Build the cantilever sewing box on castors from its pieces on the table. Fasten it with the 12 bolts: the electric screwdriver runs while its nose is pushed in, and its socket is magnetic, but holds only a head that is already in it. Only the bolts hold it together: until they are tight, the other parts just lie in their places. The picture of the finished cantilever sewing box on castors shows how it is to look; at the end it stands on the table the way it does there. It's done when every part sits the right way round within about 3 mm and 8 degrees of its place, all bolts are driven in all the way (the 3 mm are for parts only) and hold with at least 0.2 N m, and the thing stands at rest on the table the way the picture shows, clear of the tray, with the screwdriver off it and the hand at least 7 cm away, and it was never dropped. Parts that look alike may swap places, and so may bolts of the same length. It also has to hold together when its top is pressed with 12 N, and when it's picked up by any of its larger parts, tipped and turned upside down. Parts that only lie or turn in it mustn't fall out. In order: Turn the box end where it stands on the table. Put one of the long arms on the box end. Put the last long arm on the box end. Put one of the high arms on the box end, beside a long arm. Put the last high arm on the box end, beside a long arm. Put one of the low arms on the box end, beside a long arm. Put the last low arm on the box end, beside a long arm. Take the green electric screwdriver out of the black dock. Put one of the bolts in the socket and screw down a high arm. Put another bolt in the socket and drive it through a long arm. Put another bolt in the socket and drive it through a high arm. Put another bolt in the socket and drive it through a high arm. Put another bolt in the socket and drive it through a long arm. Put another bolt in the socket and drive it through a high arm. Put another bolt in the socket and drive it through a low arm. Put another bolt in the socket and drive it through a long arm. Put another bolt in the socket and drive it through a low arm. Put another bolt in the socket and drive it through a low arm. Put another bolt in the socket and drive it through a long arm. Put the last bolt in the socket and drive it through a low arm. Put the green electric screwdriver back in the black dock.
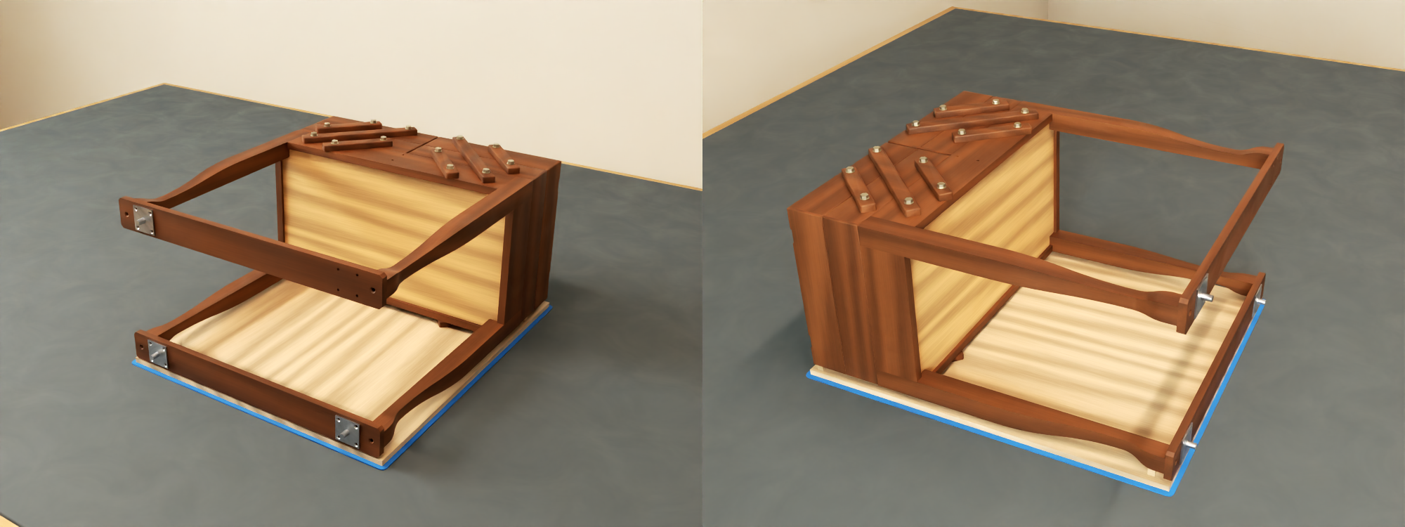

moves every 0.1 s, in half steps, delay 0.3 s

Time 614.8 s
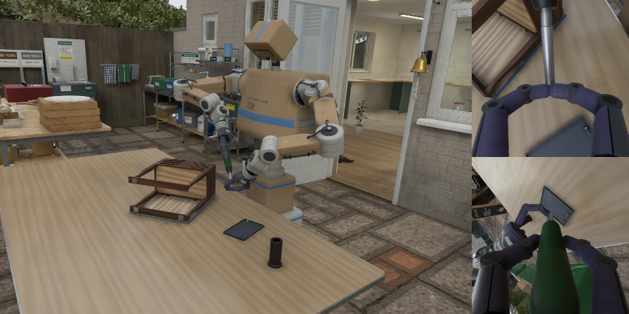C515 R494602615518569430522566571023t500481645i500521646e436539696 L501627591459571558589518541000t500506629i500494630e582561544

L502496504
Lt500499500
R501496503500500500500
hold
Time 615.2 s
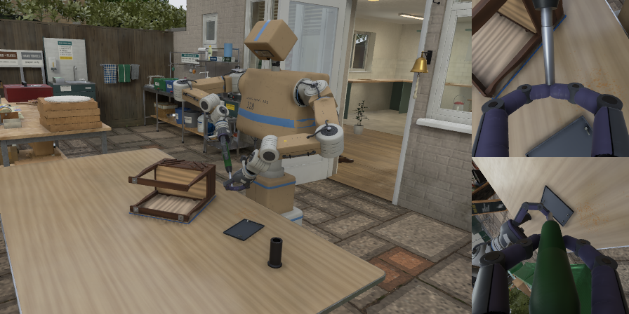C515 R494602616518569430520568571023t500481645i500521646e436539696 L501627591459571558589518541000t500506629i500494630e582561544

hold
hold
hold
hold
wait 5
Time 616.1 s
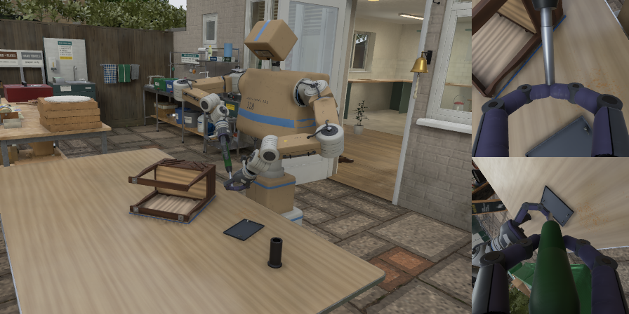C515 R494602616518569430519567571023t500481645i500521646e436539696 L501627591459571558589518541000t500506630i500494630e582561544

L499498504i500504497
Lt500499500i500501499
L501498503t500502500i500498500
Lt500504500i500496500
Lt500507500i500494500
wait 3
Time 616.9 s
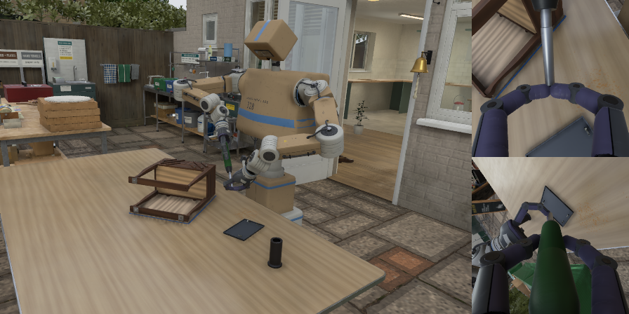C515 R494602616518569430519567571023t500481645i500521646e436539696 L501627591459571558589518541001t500509630i500491630e582561544

L503498499
R501494506 L506502487494504501500i500499500
R500492507 L508506477488512507500
R498488511 L508508474477528513500
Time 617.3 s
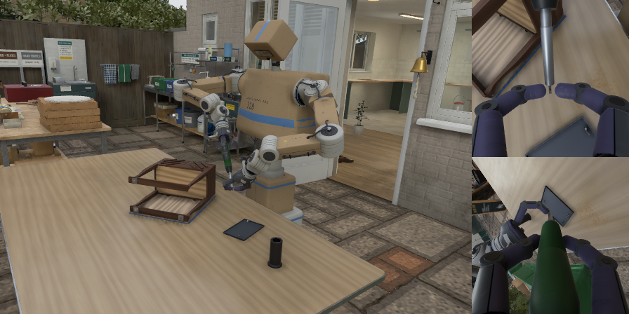C515 R494602616518569430520567571023t500481645i500521646e436539696 L501627591459571558589518541009t500513630i500487630e582561544

R497484515 L505508477466542519500
R495480523 L503510478460550521500
R488474526503500499500 L504512476460552521500
R480466527508500503500 L506512473460552521500
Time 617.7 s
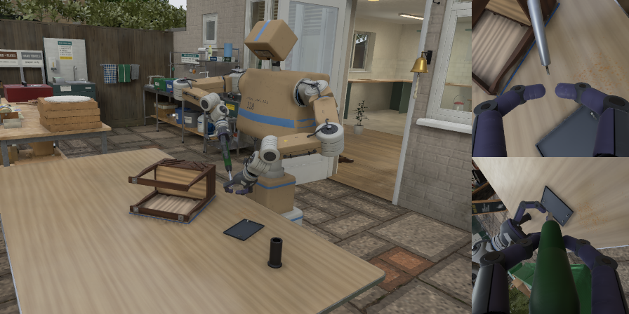C515 R494600617518569430519567571023t500481645i500521646e436538697 L502630586463575554593531521010t500514630i500487630e580559543

R470460524512500503500e496428509 L505512470462554518500
R459454519518502505500 L506514468463556516500e472484496
R447450518523502505500 L508516467464558515500
R439438517526502508500 L506510466464558515500
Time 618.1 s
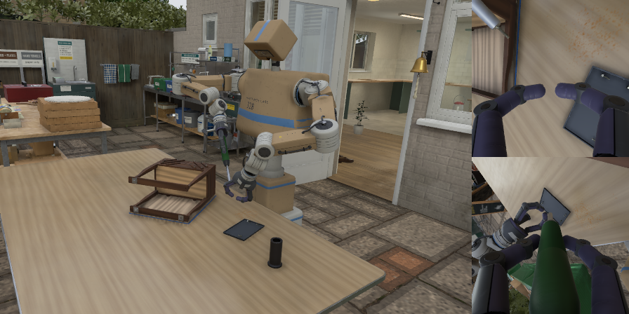C515 R490594622517572433519564574023t500481645i500521646e434528700 L503633579469584544586545475010t500514630i500487630e576557542

R435442522529502507500 L509516468466560511500
R434438521529502507500 L508512467467560510500
R432446520529502507500 L508514467470560509500
R426458518531502508500 L509516465470564506500
